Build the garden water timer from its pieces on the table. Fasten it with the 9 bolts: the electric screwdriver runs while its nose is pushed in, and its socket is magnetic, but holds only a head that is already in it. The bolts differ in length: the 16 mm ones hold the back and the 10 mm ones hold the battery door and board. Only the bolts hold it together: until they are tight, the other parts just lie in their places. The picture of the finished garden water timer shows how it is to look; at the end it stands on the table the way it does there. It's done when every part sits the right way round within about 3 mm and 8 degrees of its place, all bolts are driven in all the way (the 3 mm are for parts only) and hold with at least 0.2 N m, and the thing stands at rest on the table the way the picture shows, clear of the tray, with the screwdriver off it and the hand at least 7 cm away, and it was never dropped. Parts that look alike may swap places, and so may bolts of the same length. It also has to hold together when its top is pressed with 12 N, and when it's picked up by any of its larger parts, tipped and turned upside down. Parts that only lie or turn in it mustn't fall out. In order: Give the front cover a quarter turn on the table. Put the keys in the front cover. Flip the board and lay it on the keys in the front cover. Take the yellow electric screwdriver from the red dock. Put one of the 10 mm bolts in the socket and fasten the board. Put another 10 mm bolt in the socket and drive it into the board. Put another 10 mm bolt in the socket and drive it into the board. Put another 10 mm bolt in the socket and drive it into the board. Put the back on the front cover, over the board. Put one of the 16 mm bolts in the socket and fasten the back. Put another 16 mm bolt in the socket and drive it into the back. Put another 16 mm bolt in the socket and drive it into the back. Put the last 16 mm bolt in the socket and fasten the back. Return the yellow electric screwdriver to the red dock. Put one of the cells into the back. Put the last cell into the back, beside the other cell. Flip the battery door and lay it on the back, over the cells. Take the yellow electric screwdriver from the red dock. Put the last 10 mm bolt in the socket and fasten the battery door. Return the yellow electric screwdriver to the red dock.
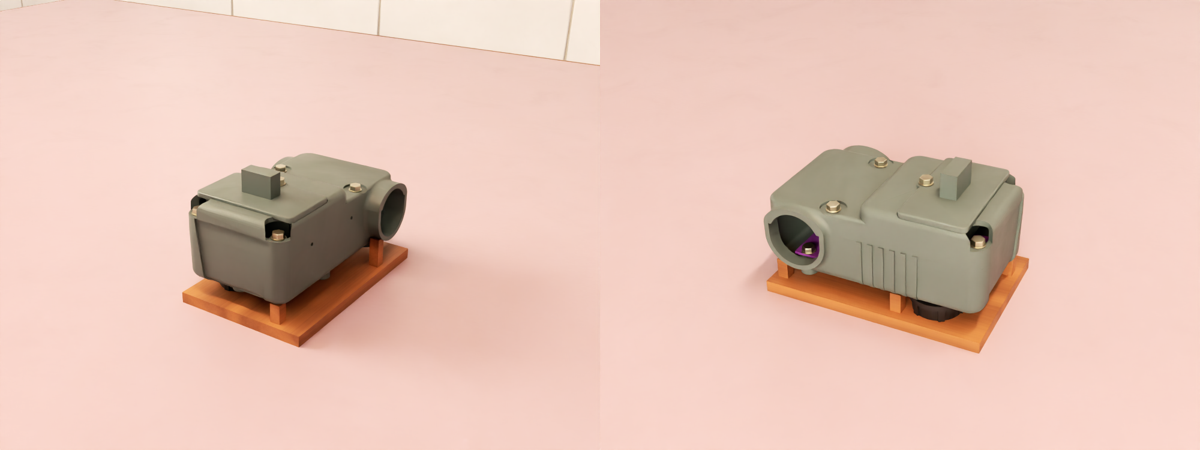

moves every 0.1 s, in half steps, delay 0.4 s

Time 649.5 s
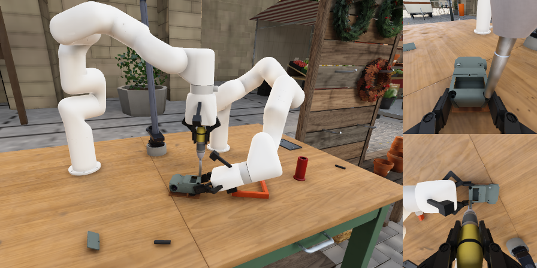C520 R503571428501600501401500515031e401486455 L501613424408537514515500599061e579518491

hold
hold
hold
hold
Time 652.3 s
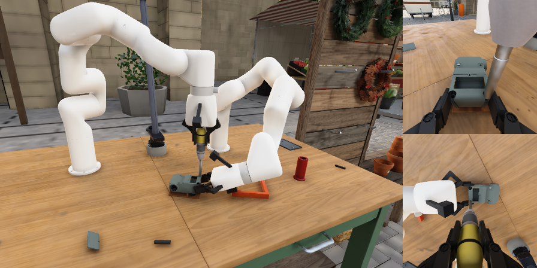C520 R503572429501600501401500515031e402486455 L501613424408537514515500599061e579518491

hold
hold
R498508499
hold
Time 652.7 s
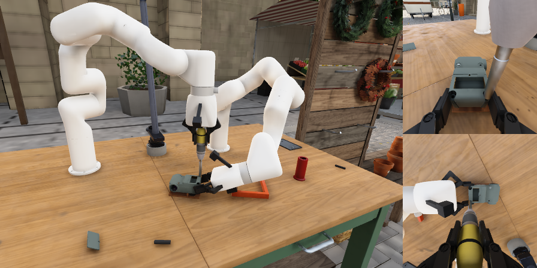C520 R503572429501600501401500515031e402486455 L501613424408537514515500599061e579518491

hold
hold
R499508502
hold
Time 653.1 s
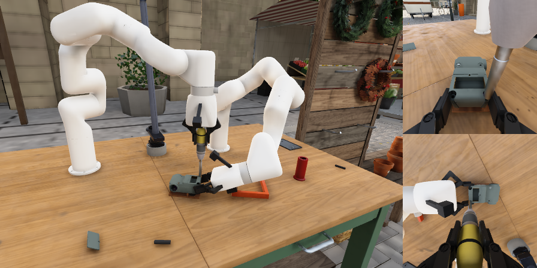C520 R503572429501600501401500515031e402486455 L501613424408537514515500599061e579518491

R500508500
R500508500
hold
hold
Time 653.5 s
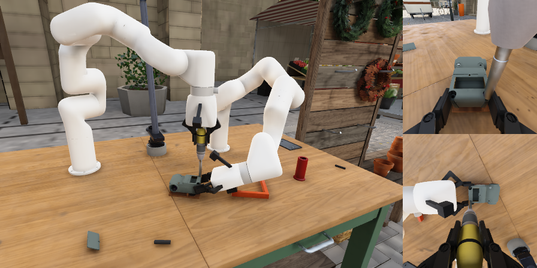C520 R503572429501600501401500515031e402486455 L501613424408537514515500599061e579518491

hold
hold
R497508501
hold
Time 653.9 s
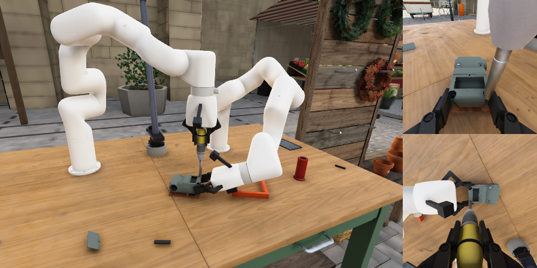C520 R503572429500600501401500515031e402486455 L501613424408537514515500599061e579518491

hold
hold
hold
hold
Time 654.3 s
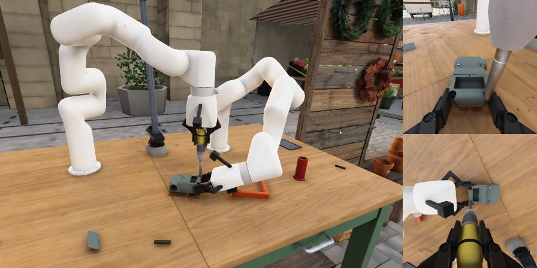C520 R503572429501600501401500515031e402486455 L501613424408537514515500599061e579518491

R500510500
hold
hold
hold
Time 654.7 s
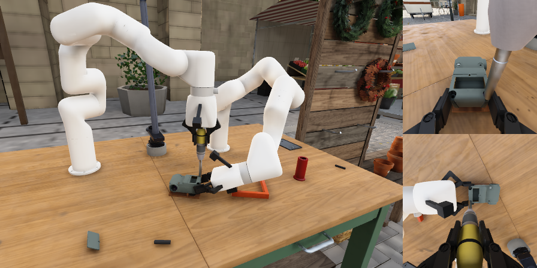C520 R503572429501600501401500515031e402486455 L501613424408537514515500599061e579518491

R498510499
hold
hold
hold
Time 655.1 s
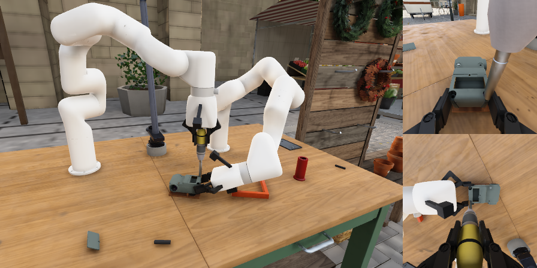C520 R503573429500600501401500515031e402486455 L501613424408537514515500599061e579518491

hold
hold
hold
hold
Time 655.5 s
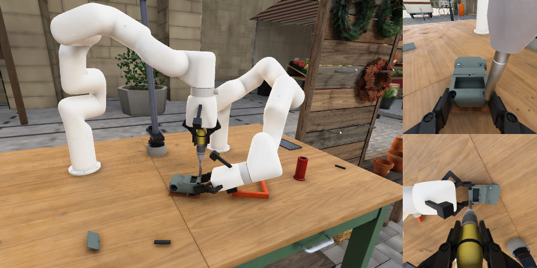C520 R503573428500600501401500515031e402486455 L501613424408537514515500599061e579518491

hold
hold
hold
hold
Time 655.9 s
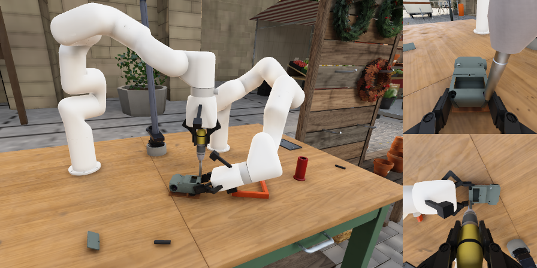C520 R503573429500600501401500515031e402486455 L501613424408537514515500599061e578518491

hold
hold
hold
hold
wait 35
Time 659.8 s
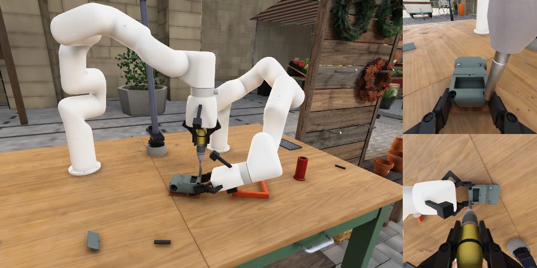C520 R503573428500600501401500515031e402486455 L501613424408537514515500599061e579518491

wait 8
R498508499500498500500
R498502499500494500500
R497496501500492500500
R499490502
R499482502
